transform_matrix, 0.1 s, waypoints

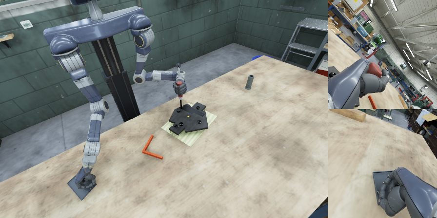R 478 -412 7, 30 2 -95, -19 -98 -8, 0, tips 17 40 106, 19 50 107, 7 45 63, -10 43 56, -22 42 51. L 338 226 255, 27 -96 8, -95 -28 -14, 0, tips 37 -64 102, 20 -35 72, 6 -34 72, -9 -29 68, -20 -28 67. Base. Camera 1006 -148 829, -67 30 -68, 50 86 -12
right matrix: 0.934 -0.185 0.304 0.478 -0.202 -0.979 0.024 -0.412 0.293 -0.084 -0.952 0.007; gripper: 0.000; thumb: 0.017 0.040 0.106; index: 0.019 0.050 0.107; middle: 0.007 0.045 0.063; ring: -0.010 0.043 0.056; little: -0.022 0.042 0.051
left matrix: -0.159 -0.949 0.272 0.338 0.037 -0.281 -0.959 0.226 0.987 -0.142 0.080 0.255; gripper: 0.000; thumb: 0.037 -0.064 0.102; index: 0.020 -0.035 0.072; middle: 0.006 -0.034 0.072; ring: -0.009 -0.029 0.068; little: -0.020 -0.028 0.067
base: 0.000 0.000 0.000

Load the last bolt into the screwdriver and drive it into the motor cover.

right matrix: 0.938 -0.178 0.299 0.478 -0.192 -0.981 0.018 -0.412 0.290 -0.074 -0.954 0.006; thumb: 0.018 0.045 0.104; index: 0.020 0.047 0.105; ring: -0.011 0.043 0.055; little: -0.021 0.041 0.051
left matrix: -0.163 -0.949 0.270 0.338 0.062 -0.283 -0.957 0.227 0.985 -0.139 0.105 0.251; thumb: 0.034 -0.074 0.096; index: 0.022 -0.042 0.053; middle: 0.005 -0.044 0.053; ring: -0.011 -0.042 0.049; little: -0.022 -0.039 0.048
base: 0.000 -0.001 0.000
